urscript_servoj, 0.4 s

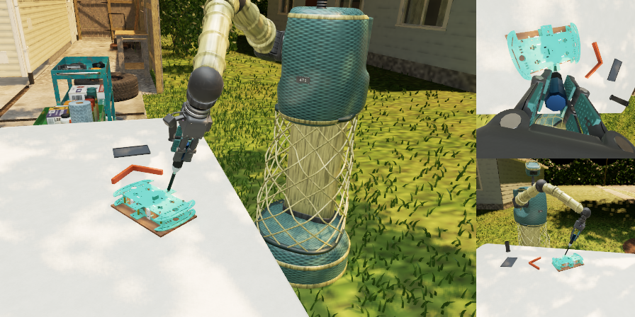R joints 116 -4 23 58 138 80 73, 928 -96 206, -11 -43 -90, -63 -67 40, 26. Torso joints 630. Base. Camera 1685 487 599, -81 -43 -40, -48 88 3
servoj([2.0235, -0.0749, 0.4009, 1.0088, 2.4118, 1.3882, 1.2673])
rq_move(196)
set_torso([0.630])
set_base([0.000, 0.000, 0.0000])

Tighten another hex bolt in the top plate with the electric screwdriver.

servoj([2.0684, 0.0074, 0.4717, 1.0680, 2.4535, 1.2988, 1.2491])
rq_move(255)
set_base([0.000, 0.000, -0.0001])
